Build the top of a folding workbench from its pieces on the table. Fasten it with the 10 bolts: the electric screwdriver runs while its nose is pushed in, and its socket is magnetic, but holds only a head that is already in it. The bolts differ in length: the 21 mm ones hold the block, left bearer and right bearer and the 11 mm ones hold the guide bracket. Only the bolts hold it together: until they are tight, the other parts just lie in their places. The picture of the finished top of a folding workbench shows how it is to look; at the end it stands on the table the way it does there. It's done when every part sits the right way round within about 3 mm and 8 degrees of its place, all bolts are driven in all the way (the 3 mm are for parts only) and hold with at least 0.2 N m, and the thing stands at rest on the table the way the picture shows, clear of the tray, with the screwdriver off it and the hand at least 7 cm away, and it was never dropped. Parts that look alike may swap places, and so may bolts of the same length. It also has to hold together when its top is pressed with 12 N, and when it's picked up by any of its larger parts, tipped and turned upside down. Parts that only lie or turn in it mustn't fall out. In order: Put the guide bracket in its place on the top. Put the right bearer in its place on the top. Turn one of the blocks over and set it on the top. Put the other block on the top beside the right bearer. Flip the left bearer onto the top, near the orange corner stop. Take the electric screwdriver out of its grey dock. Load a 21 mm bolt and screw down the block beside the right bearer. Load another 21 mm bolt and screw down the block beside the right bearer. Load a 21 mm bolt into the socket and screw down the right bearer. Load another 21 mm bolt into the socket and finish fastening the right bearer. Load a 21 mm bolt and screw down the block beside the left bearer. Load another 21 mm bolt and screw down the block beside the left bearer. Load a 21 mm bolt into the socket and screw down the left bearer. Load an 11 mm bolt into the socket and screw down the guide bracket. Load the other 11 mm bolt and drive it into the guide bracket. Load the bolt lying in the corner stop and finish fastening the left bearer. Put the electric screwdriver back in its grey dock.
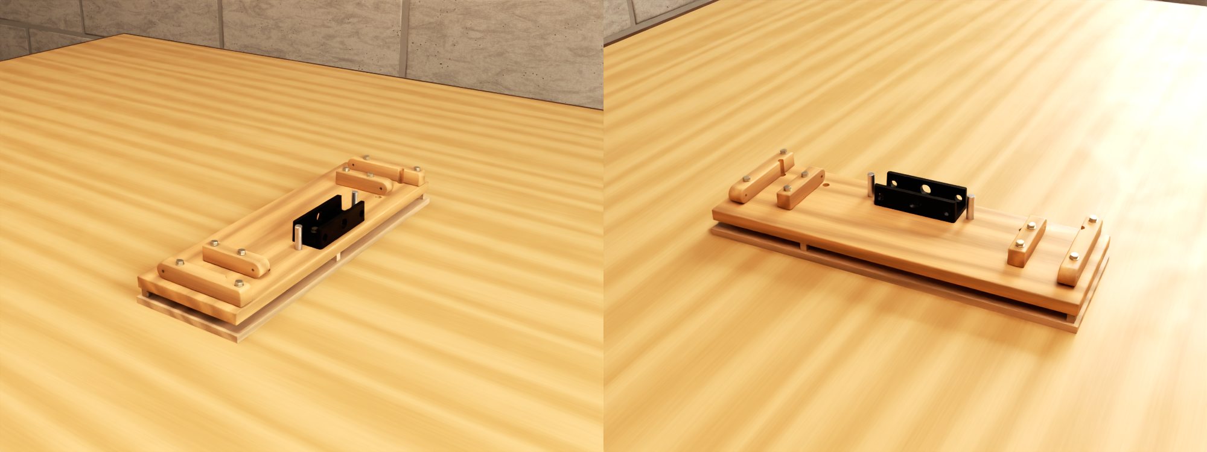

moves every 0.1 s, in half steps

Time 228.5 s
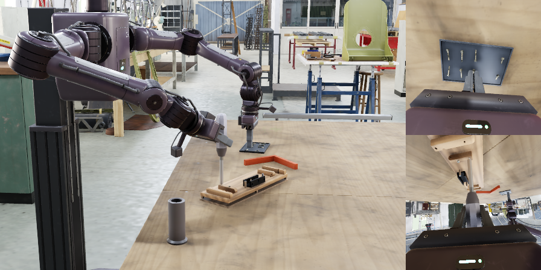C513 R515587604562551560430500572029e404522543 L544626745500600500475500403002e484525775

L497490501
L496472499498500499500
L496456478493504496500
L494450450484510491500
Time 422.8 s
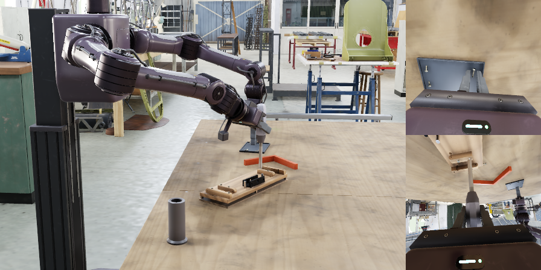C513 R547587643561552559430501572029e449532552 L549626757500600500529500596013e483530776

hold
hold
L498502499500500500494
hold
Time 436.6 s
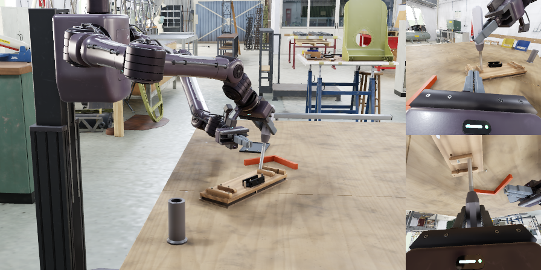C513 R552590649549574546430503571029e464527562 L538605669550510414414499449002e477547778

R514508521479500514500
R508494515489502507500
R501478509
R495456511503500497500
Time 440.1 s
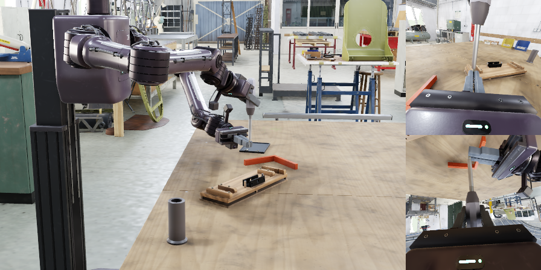C513 R541571673562554557433500574029e466528564 L538605669550510414414499449002e476547778

hold
R496500499
R496500499
R496500499
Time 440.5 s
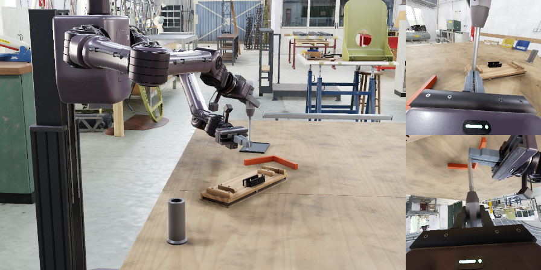C513 R541572673562554557433500574029e466529564 L538605669550510414414499450002e476547778

R496500499
R496502499
L498496499
hold
hold
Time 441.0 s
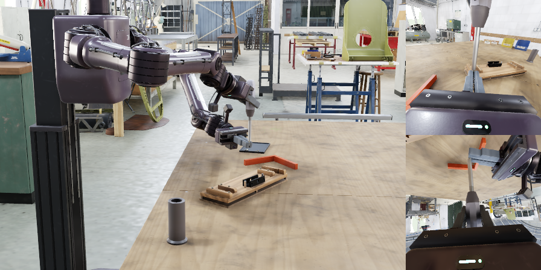C513 R541572673563554557433500574029e466529564 L538605669550510414414499450002e476547778

hold
R496500499499500502500
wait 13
R498500499500502500500 L498496499501498498500
R499500497500516500500 L500496500501484498500
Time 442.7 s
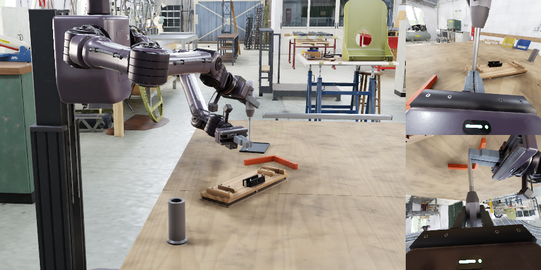C513 R541572673564554555435500576029e466529564 L538605669552511415415500448002e476547778

R502502494499530502500 L500496500498470499500
R501502496499534502500 L500496500498464499500
R499502496500532500500 L500496500498468499500
R499500497
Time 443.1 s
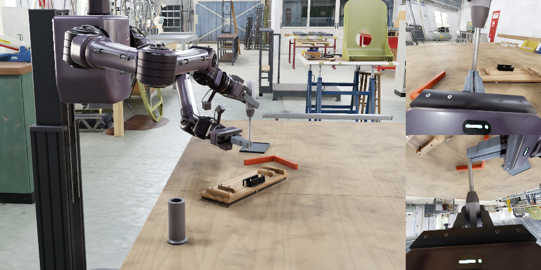C513 R542572672575554539454500589029e470530569 L538605669570511430429499429002e475552776

R497500501500496500500e500494500 L500494500499504497500
R495502503500480500500 L498494499499522497500
R494502505499468502500 L496496499500532500500
R492502504499464502500 L497496497500534500500
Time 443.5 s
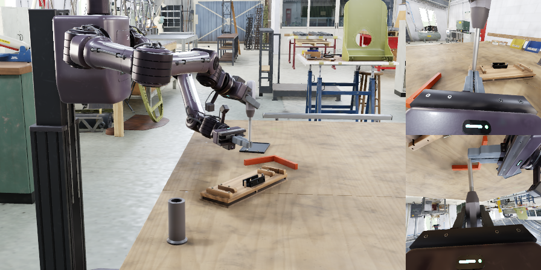C513 R541572673567554551439500579029e468530566 L538605669557510419418500442002e475549778

R492498504500464500500 L499494497499536497500
R492500506499464502500 L496494499498536499500
R492500506499464502500 L496494499498534499500
R492498504499466502500e502488501 L496496499500532500500
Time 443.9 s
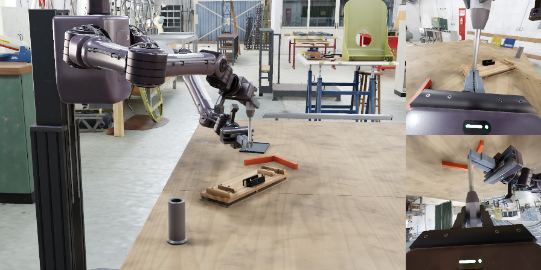C513 R540573674551553568420500560029e465530563 L538605669533510406406500467002e478546778

R493498502499474502500 L498496499500526500500
R496498501499490502500 L498496499500510500500
R498500499500508500500 L498498499500492500500
R500498500500522500500 L500496500499476497500e495506503
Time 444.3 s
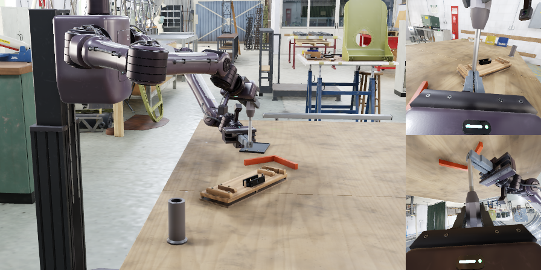C513 R541572674549554569418500558029e465528563 L538605669530510405405499470002e479545777

R501500498500532500500 L498496499499468497500
R501498498500530500500 L500496500500468500500
R501500498502526501500 L499498502500474500500
R499500497502516501500 L499498502498486499500
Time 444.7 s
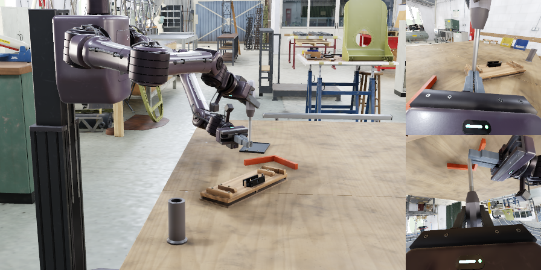C513 R541572673562554557432500573029e466529564 L538605669550510414413500450001e476546778

L498498499498496499500
hold
hold
hold
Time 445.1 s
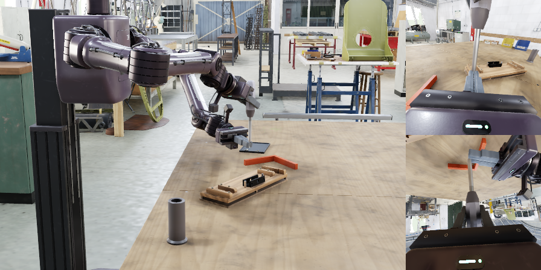C513 R541572673563554557433500574029e466529564 L538605669550510414414500450000e476547778

hold
hold
hold
hold
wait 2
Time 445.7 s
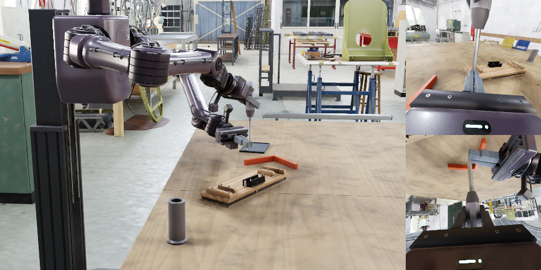C513 R541572673562554557433500574029e466529564 L538605669550510414414500450001e476547778

hold
hold
hold
hold
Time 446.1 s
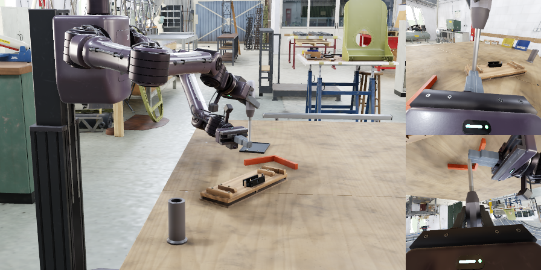C513 R541572673562554557433500574029e466529564 L538605669550510414414500450000e476547778

hold
hold
hold
hold
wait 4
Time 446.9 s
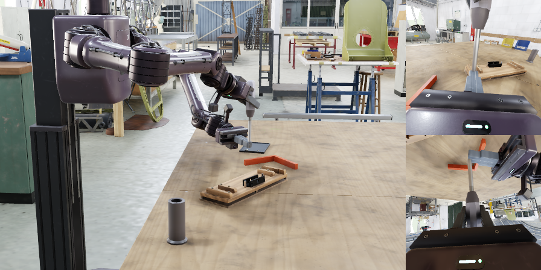C513 R541572673562554557433500574029e466529564 L538605669550510414414500450000e476547778

hold
hold
hold
hold
hold
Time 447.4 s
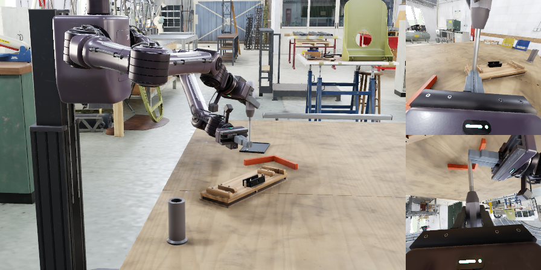C513 R541572673562554557433500574029e466529564 L538605669550510414414500450000e476547778

hold
hold
hold
hold
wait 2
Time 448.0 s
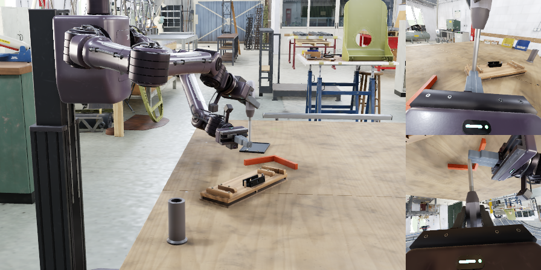C513 R541572673562554557433500574029e466529564 L538605669550510414414500450000e476547778

R498496499
R498494499
R498490499
R497482501
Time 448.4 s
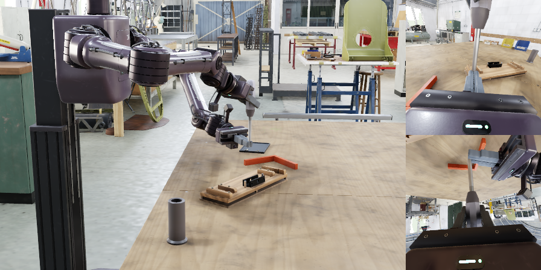C513 R541572673562554556433500574029e466529564 L538605669550510414414500450000e476547778

R496476501
R496474499
R499478496
R503482490
